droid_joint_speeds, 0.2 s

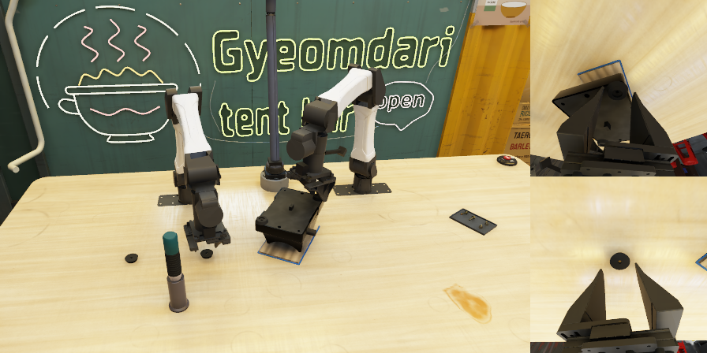R joints 12 15 106 54 90 -1, 358 -240 35, 7 1 -100, -21 98 0, 52. L joints 47 8 96 70 90 -13, 264 93 120, 7 -8 -99, 87 49 2, 48. Camera 1266 -185 761, -86 10 -49, 12 99 1

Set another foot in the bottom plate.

[0.02, 0.28, -0.07, 0.00, 0.00, 0.00, 0.30, 0.01, -0.26, -0.02, 0.00, 0.00, 0.00, 0.37]
